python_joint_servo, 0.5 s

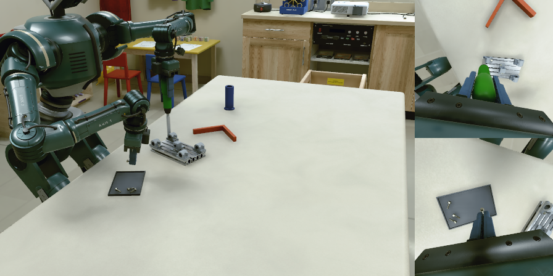R joints 48 43 -56 110 80 -102 36, 369 -165 72, -23 16 -96, -36 90 23, 3. L joints 96 43 -88 126 96 -92 -37, 347 130 200, 1 0 -100, 87 -50 0, 36. Torso joints 354. Base. Camera 1052 -1245 682, -34 85 -39, 93 37 -1
right.servo_j([0.839, 0.756, -0.976, 1.928, 1.388, -1.772, 0.626])
right.gripper.move(0.003)
left.servo_j([1.670, 0.744, -1.536, 2.192, 1.680, -1.611, -0.638])
left.gripper.move(0.036)
torso.move(0.354)
base.move(0.000, 0.000, 0.000)

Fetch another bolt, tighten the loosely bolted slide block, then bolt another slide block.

right.servo_j([0.811, 0.662, -0.913, 1.803, 1.511, -1.743, 0.922])
right.gripper.move(0.000)
left.servo_j([1.660, 0.747, -1.540, 2.192, 1.673, -1.603, -0.643])
left.gripper.move(0.026)
